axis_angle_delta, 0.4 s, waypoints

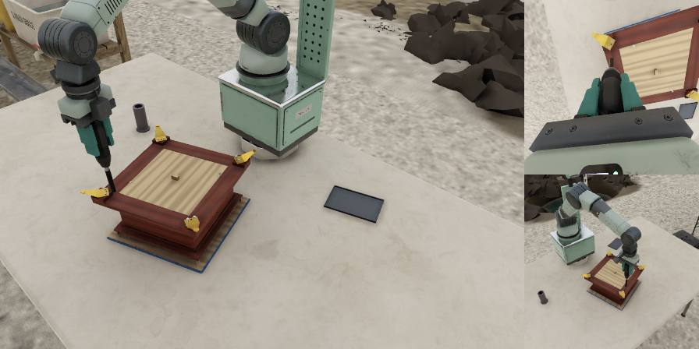R 568 26 1067, 0 0 -100, -97 -25 0, 32. Camera 862 762 1583, -56 -52 -64, -68 73 0

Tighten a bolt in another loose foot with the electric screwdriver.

position: -4.4 12.1 0.9; rotation: -0.56 0.73 -0.40 0.1; gripper: 0.0
